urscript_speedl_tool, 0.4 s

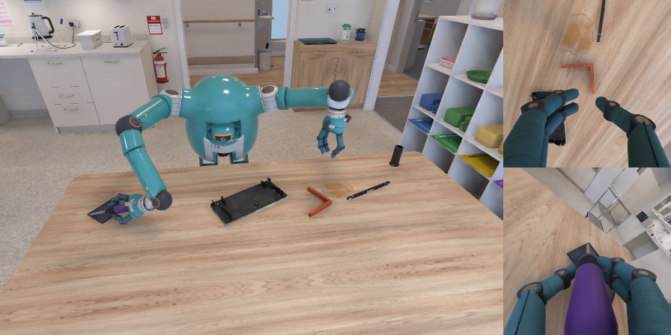R -524 771 871, -89 40 23, -12 -67 73, 24, tips 0 -20 144, 12 22 145, -12 20 146. L 294 564 969, 0 100 0, 53 0 -85, 24, tips 0 21 145, 12 -20 147, -12 -20 147. Base. Camera 1586, 0 55 84, 100 0 0

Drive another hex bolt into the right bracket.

speedl(in_tool([0.001, 0.006, 0.008, 0.00, 0.00, 0.00]), a=5) # right
rq_move(236) # right
set_thumb([0.000, 0.000, 0.000]) # right
set_index([0.000, 0.000, 0.000]) # right
set_middle([0.000, 0.000, 0.000]) # right
speedl(in_tool([0.000, 0.000, 0.000, 0.00, 0.00, 0.00]), a=5) # left
rq_move(206) # left
set_thumb([0.000, 0.000, 0.000]) # left
set_index([0.000, 0.000, 0.000]) # left
set_middle([0.000, 0.000, 0.000]) # left
set_base([0.000, 0.000, 0.000])
